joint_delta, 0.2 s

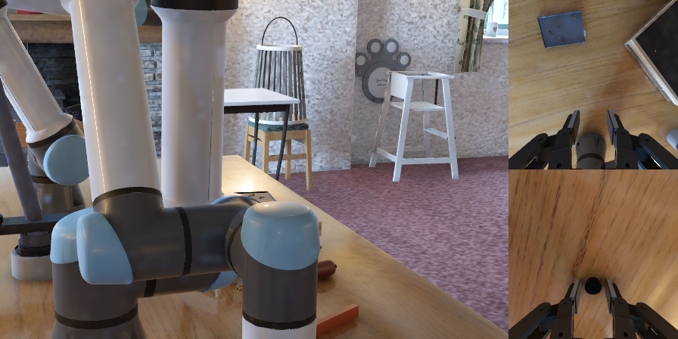R joints -89 4 141 145 90 -21, 202 -774 26, 1 0 -100, -93 -37 0, 35. L joints -8 -27 125 97 90 -23, 370 328 252, -1 0 -100, -26 -97 0, 40. Camera -56 -1439 525, 32 92 -22, 95 -32 2

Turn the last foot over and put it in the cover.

R500500500500500500465 L502498502502493497500
